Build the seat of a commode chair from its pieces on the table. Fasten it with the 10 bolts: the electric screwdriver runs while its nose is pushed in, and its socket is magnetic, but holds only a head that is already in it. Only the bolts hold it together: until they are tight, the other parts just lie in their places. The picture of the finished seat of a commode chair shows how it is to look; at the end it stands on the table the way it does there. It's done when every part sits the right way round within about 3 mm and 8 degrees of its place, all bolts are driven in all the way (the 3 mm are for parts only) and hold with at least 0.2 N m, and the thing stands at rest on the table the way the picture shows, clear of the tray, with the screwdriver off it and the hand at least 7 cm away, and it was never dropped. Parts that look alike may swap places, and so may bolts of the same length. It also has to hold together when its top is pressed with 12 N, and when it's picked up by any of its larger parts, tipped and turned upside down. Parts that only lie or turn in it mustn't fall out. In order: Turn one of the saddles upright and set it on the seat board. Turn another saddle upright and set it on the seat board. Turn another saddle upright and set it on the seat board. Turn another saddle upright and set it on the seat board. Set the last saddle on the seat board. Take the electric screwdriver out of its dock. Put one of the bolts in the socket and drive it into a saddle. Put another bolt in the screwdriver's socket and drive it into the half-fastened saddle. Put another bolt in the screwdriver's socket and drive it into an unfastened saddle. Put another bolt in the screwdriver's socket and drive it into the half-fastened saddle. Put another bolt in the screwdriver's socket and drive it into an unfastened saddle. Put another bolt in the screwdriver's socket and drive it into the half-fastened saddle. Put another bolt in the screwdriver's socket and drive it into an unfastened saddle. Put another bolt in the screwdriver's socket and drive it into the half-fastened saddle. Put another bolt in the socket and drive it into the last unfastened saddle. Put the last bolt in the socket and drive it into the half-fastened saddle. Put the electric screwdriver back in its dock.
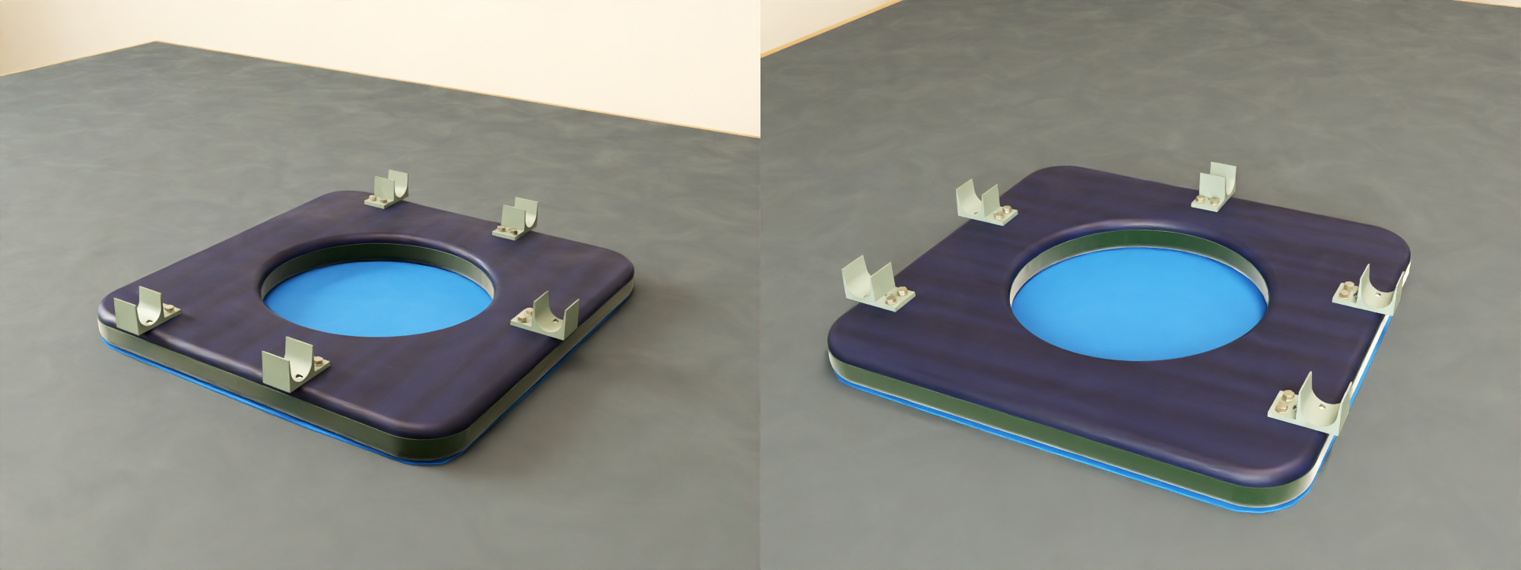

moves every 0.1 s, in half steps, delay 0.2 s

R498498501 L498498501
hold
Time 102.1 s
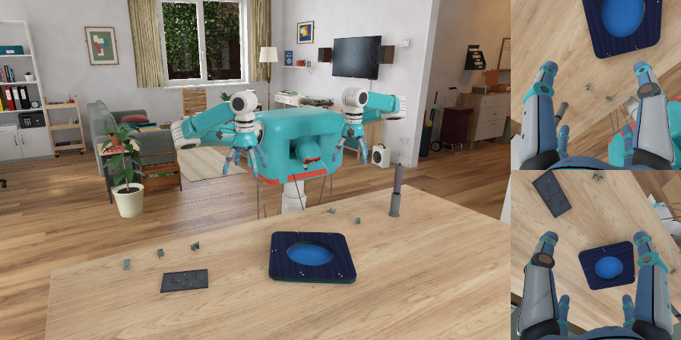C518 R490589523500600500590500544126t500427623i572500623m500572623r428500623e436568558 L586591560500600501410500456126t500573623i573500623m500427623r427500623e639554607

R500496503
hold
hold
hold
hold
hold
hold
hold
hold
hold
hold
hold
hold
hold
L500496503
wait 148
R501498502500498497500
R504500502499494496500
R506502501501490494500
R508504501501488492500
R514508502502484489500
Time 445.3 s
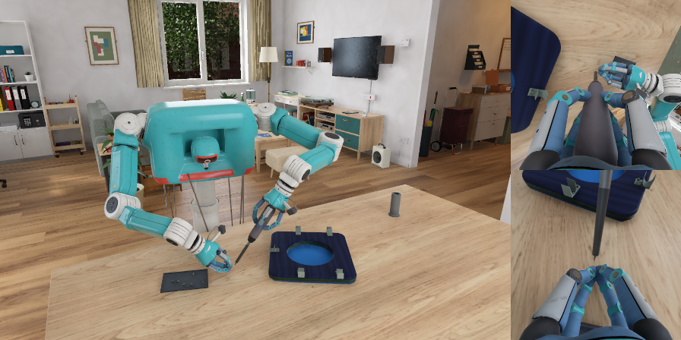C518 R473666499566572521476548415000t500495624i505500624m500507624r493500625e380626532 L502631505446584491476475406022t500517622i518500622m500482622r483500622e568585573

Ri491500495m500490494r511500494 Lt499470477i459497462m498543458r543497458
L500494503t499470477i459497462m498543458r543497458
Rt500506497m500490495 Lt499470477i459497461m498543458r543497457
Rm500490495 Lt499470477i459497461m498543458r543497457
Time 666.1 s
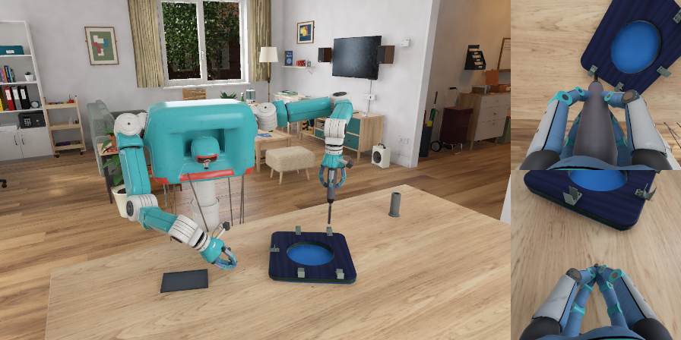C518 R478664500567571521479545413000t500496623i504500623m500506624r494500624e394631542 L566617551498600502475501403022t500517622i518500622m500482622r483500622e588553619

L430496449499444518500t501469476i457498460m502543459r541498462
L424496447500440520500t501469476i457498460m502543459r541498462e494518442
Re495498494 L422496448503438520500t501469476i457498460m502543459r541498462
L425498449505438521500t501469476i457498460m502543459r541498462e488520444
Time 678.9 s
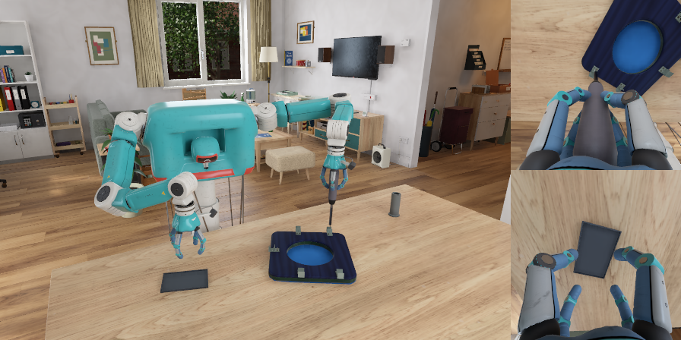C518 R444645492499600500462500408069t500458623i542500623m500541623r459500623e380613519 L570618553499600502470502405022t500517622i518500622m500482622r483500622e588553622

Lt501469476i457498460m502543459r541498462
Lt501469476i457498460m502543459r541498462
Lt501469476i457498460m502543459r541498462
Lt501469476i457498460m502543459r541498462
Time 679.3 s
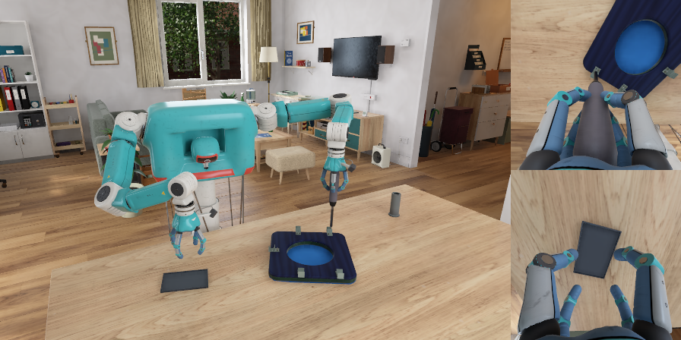C518 R444645492499600500462500408069t500458623i542500623m500541623r459500623e380613519 L570620553500600502470502405022t500517622i518500622m500482622r483500622e588554622

Lt501469476i457498460m502543459r541498462
Lt501469476i457498460m502543459r541498462
Lt501469476i457498460m502543459r541498462
Lt501469476i457498460m502543459r541498462
Lt501469476i457498460m502543459r541498462
Lt501469476i457498460m502543459r541498462
Lt501469476i457498460m502543459r541498462
Lt501469476i457498460m502543459r541498462
Lt501469476i457498460m502543459r541498462
Lt501469476i457498459m502543459r541498462
L500498500t501469476i457498459m502543459r541498462
L502502499t501469476i457498460m502543459r541498462
L500506497t501469476i457498460m502543459r541498462
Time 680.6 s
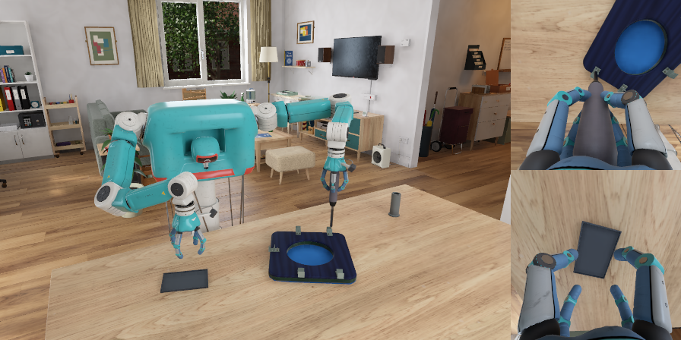C518 R444645492499600500462500408069t500458623i542500623m500541623r459500623e380613519 L570620553500600502470502405022t500517622i518500622m500482622r483500622e588554621

L500508497t501469476i457498460m502543459r541498462
L500508500t501469476i457498459m502543459r541498462
L500506503t501469476i457498459m502543459r541498462
L500502503t501469476i457498460m502543459r541498462
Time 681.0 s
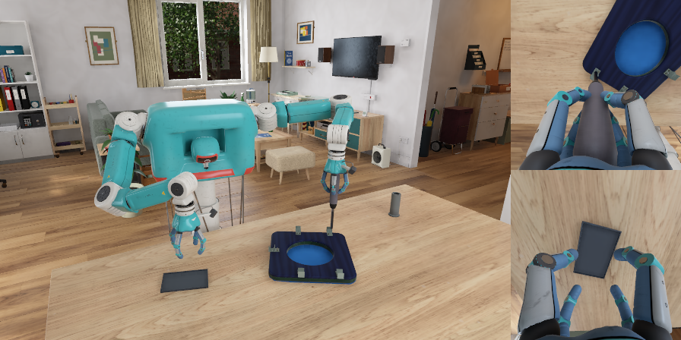C518 R444645492499600500462500408069t500458623i542500623m500541623r459500623e380613519 L571622552500600502470502405022t500517622i518500622m500482622r483500622e588555621

L498502501t501469476i457498460m502543459r541498462
L500502500t501469476i457498460m502543459r541498462
L500500500t501469476i457498459m502543459r541498462
L500498500t501469476i457498459m502543459r541498462
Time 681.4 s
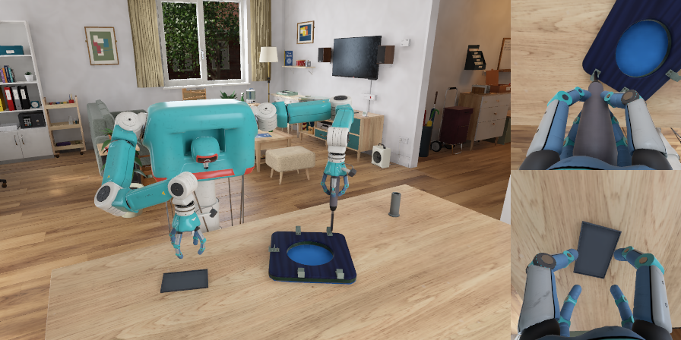C518 R444645492499600500462500408069t500458623i542500623m500541623r459500623e380613519 L571624552499600502470502405022t500517622i518500622m500482622r483500622e588556620

Lt501469476i457498460m502543459r541498462
L497496502t501469476i457498460m502543459r541498462
L495496504t501469476i457498460m502543459r541498462
Lt501469476i457498459m502543459r541498462
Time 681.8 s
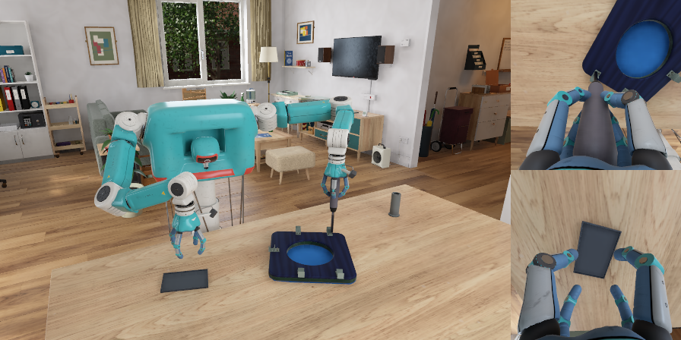C518 R444645492499600500462500408069t500458623i542500623m500541623r459500623e380613519 L571625552500600502470502405022t500517622i518500622m500482622r483500622e588557620

Lt501469476i457498459m502543459r541498462
L501494502t501469476i457498460m502543459r541498462
L502496503t501469476i457498460m502543459r541498462
L502496503t501469476i457498460m502543459r541498462
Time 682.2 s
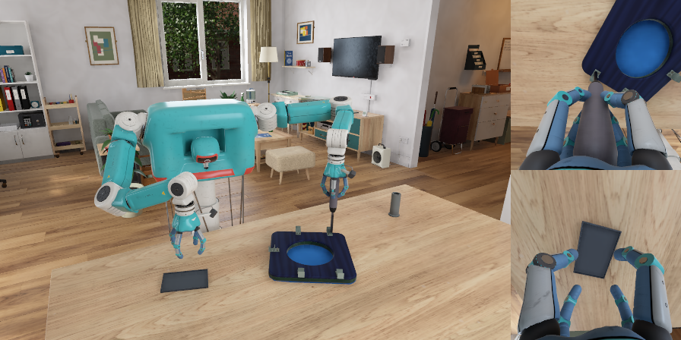C518 R444645492499600500462500408069t500458623i542500623m500541623r459500623e380613519 L571626552500600502470502405022t500517622i518500622m500482622r483500622e588557620

Lt501469476i457498459m502543459r541498462
L498494501t501469476i457498459m502543459r541498462
L497494500t501469476i457498459m502543459r541498462
L497496500t501469476i457498460m502543459r541498462
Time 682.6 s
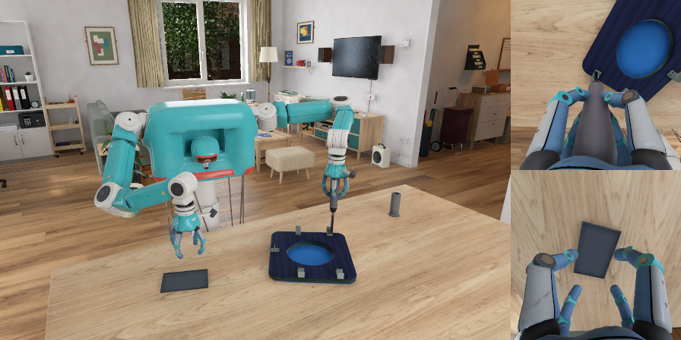C518 R444645492499600500462500408069t500458623i542500623m500541623r459500623e380613519 L571626552499600502470502405022t500517622i518500622m500482622r483500622e588557620

Lt501469476i457498460m502543459r541498462
Lt501469476i457498459m502543459r541498462
L500494503t501469476i457498459m502543459r541498462
Lt501469476i457498459m502543459r541498462
Lt501469476i457498460m502543459r541498462
Lt501469476i457498460m502543459r541498462
Lt501469476i457498459m502543459r541498462
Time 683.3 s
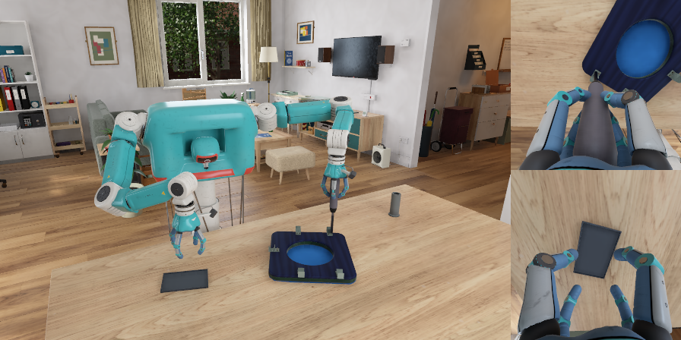C518 R444645492499600500462500408069t500458623i542500623m500541623r459500623e380613519 L571626552499600502470502405022t500517622i518500622m500482622r483500622e588557620

Lt501469476i457498459m502543459r541498462
Lt501469476i457498459m502543459r541498462
L498496501t501469476i457498460m502543459r541498462
L498498501t501469476i457498460m503543459r541498462
L498500501t501469476i457498459m503543459r541498462
Lt501469476i457498459m503543459r541498462
L500498503t501469476i457498459m503543459r541498462
L500500503t501469476i457498460m503543459r541498462
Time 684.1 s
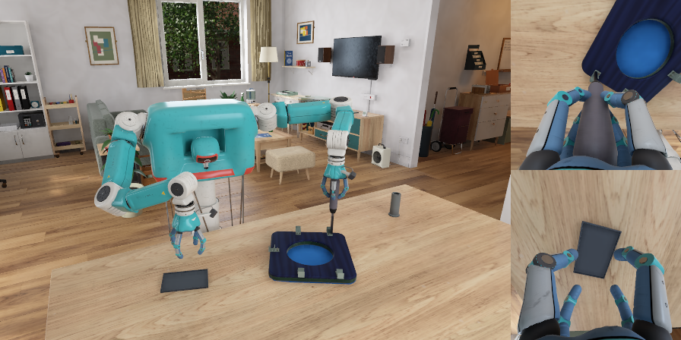C518 R444645492499600500462500408069t500458623i542500623m500541623r459500623e380613519 L571627552500600502470502405022t500517622i518500622m500482622r483500622e588557620

Lt501469476i457498460m503543459r541498462
Lt501469476i457498460m503543459r541498462
Lt501469476i457498459m503543459r541498462
Lt501469476i457498459m503543459r541498462
Lt501469476i457498459m503543459r541498462
Lt501469476i457498460m503543459r541498462
Lt501469476i457498460m503543459r541498462
L498500501t501469476i457498460m503543459r541498462
L500502500t501469476i457498459m503543459r541498462
L500504500t501469476i457498459m503543459r541498462
L501506502t501469476i457498459m503543459r541498462
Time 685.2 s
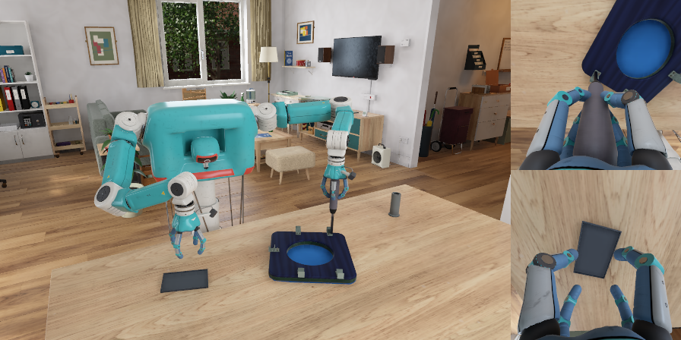C518 R444645493499600500462500408069t500458623i542500623m500541623r459500623e380613519 L571627552500600502470502405022t500517622i518500622m500482622r483500622e588557620

L501506504t501469476i457498460m503543459r541498462
L501506504t501469476i457498460m503543459r541498462
L500506503t501469476i457498460m503543459r541498462
L497506502t501469476i457498459m503543459r541498462
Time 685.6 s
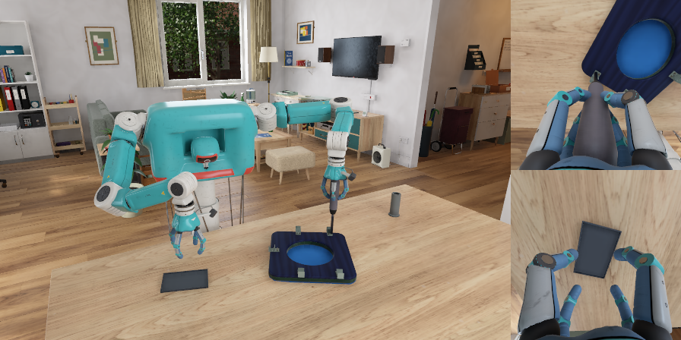C518 R444645493500600500462500408069t500458623i542500623m500541623r459500623e380613519 L571628552500600502470502405022t500517622i518500622m500482622r483500622e588558620

Lt501469476i457498459m503543459r541498462
L498506501t501469476i457498459m503543459r541498462
Lt501469476i457498460m503543459r541498462
L501504502t501469476i457498460m503543459r541498462
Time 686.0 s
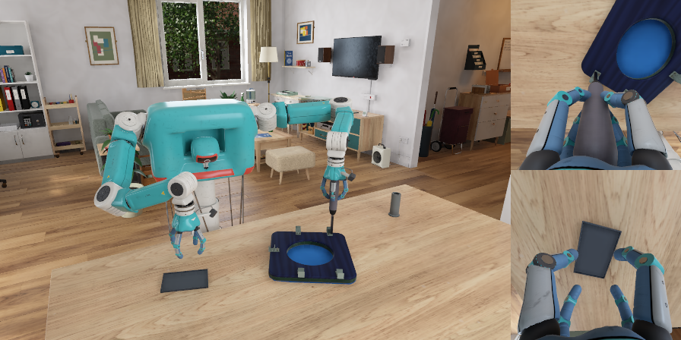C518 R444645493500600500462500408069t500458623i542500623m500541623r459500623e380613519 L571628552500600502470502405022t500517622i518500622m500482622r483500622e588558620

Lt501469476i457498459m503543459r541498462
L501506502t501469476i457498459m503543459r541498462
Lt501469476i457498459m503543459r541498462
Lt501469476i457498460m503543459r541498462
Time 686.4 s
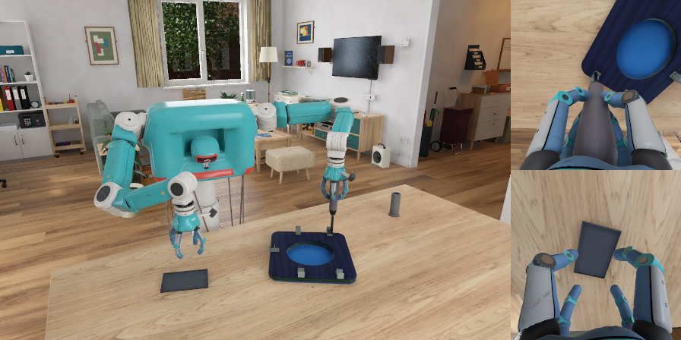C518 R444645493500600500462500408069t500458623i542500623m500541623r459500623e380613519 L571628552500600502470502405022t500517622i518500622m500482622r483500622e588558619

Lt501469476i457498460m503543459r541498462
L500506503t501469476i457498460m503543459r541498462
Lt501469476i457498459m503543459r541498462
Lt501469476i457498459m503543459r541498462
